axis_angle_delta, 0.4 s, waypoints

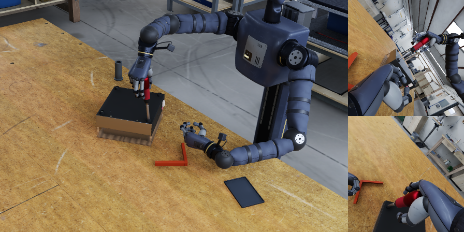R 671 -28 259, -16 -2 -99, 84 51 -15, 53, tips 15 13 124, 23 80 126, 6 81 125, -10 40 66, -22 40 59. L 518 95 132, -45 -88 17, -89 46 0, 3, tips 18 -34 106, 18 -60 108, 6 -43 74, -10 -40 66, -21 -39 60. Base. Camera 1475 1273 1152, -49 -67 -55, -83 56 6

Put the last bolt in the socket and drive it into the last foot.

right position: -0.1 0.0 0.0; rotation: -0.10 0.03 -0.99 16.8; gripper: 5.3; thumb: 0.0 0.0 0.0; index: 0.0 0.0 0.0; middle: 0.0 0.0 0.0; ring: 0.0 0.0 0.0; little: 0.0 0.0 -0.1
left position: 0.0 0.0 0.0; index: 0.0 0.0 0.0; middle: 0.0 0.0 -0.1; ring: 0.0 0.0 0.0; little: 0.0 0.0 -0.1
base: 0.0 0.0 0.0
